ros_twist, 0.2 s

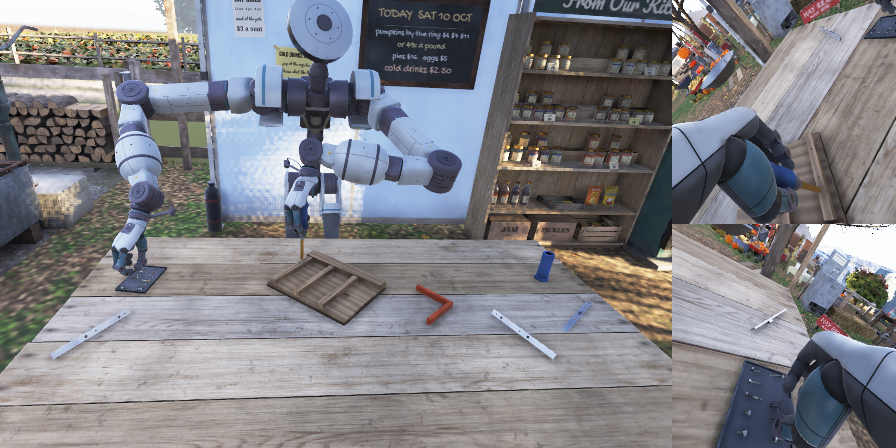R 581 -602 30, 10 -1 -99, 91 -40 10, 1, tips 24 43 133, 27 74 135, 8 54 93. L 526 -60 169, -1 17 -98, -91 41 8, 22, tips 21 -30 153, 33 -73 154, 8 -71 155. Base. Camera 1712 -74 750, -90 10 -43, 8 100 5

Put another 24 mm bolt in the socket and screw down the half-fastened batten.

right_twist: {linear: {x: 0.037, y: 0.046, z: 0.006}, angular: {x: -0.18, y: -0.18, z: 0.52}}
right_gripper: {position: 0.001}
right_thumb: {thumb_x: 0.000, thumb_y: 0.000, thumb_z: 0.000}
right_index: {index_x: 0.000, index_y: 0.000, index_z: 0.000}
right_middle: {middle_x: 0.000, middle_y: 0.000, middle_z: 0.000}
left_twist: {linear: {x: 0.000, y: 0.000, z: 0.000}, angular: {x: 0.00, y: 0.00, z: 0.00}}
left_gripper: {position: 0.007}
left_thumb: {thumb_x: 0.000, thumb_y: 0.000, thumb_z: 0.000}
left_index: {index_x: 0.000, index_y: 0.000, index_z: 0.000}
left_middle: {middle_x: 0.000, middle_y: 0.000, middle_z: 0.000}
cmd_vel: {linear: {x: 0.000, y: 0.000}, angular: {z: 0.00}}
